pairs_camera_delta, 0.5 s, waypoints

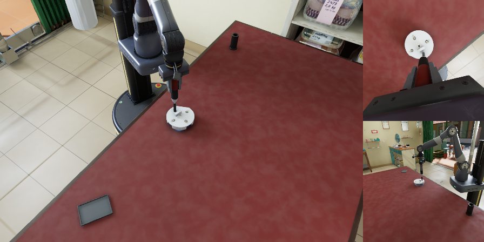R -29 -139 1106, 0 62 78, -90 35 -28, 31. Base. Camera 966, 0 -62 -78

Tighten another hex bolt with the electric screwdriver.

position x=+0 y=-5 z=-7 rotation rx=+0.0 ry=-0.5 rz=-0.5 grip=-31 | base forward=+0 left=+0 turn_left=+0.0
